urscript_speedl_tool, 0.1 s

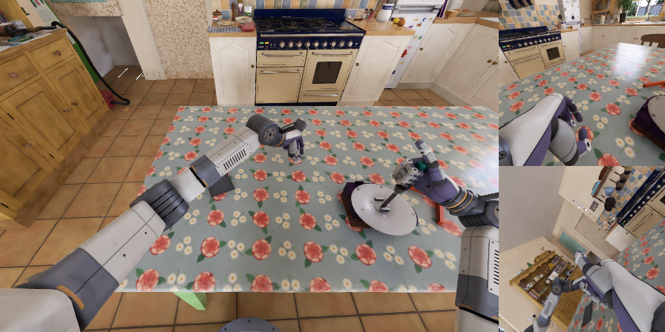R 365 353 319, -99 -12 -1, 1 -16 99, 0, tips 67 94 80, 22 38 67, 5 36 64, -11 34 62, -28 34 63. L 185 475 490, 49 84 -21, -41 1 -91, 4, tips 17 -33 106, 18 -61 108, 6 -43 74, -10 -40 66, -21 -39 59. Base. Camera 1371, 0 73 69, 100 0 0

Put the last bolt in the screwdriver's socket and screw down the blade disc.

speedl(in_tool([0.029, 0.005, 0.005, 0.00, 0.00, 0.00]), a=5) # right
rq_move(255) # right
set_thumb([0.000, 0.000, 0.000]) # right
set_index([0.000, 0.000, 0.000]) # right
set_middle([0.000, 0.000, 0.000]) # right
set_ring([0.000, 0.000, 0.000]) # right
set_little([0.000, 0.000, 0.000]) # right
speedl(in_tool([0.000, 0.000, 0.000, 0.00, 0.00, 0.00]), a=5) # left
rq_move(244) # left
set_thumb([0.000, 0.000, 0.000]) # left
set_index([0.000, 0.000, 0.000]) # left
set_middle([0.000, 0.000, 0.000]) # left
set_ring([0.000, 0.000, 0.000]) # left
set_little([0.000, 0.000, 0.000]) # left
set_base([0.000, 0.000, 0.00])
